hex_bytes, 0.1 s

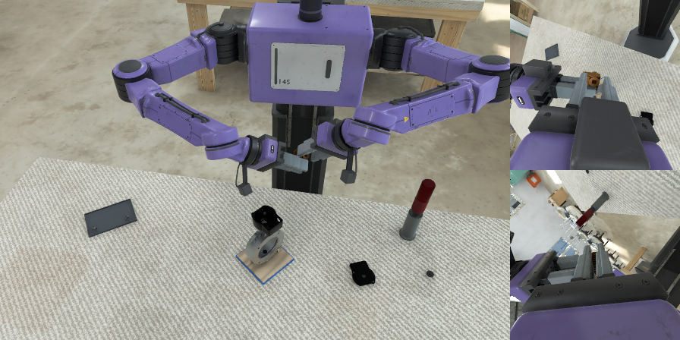R 91 695 688, 86 50 13, -50 75 44, 12. L 111 670 706, -50 75 44, 85 51 9, 30. Camera 1008, -2 72 70, 100 3 0

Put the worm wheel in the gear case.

800800800800800800FFF7F280280B800800800AE4
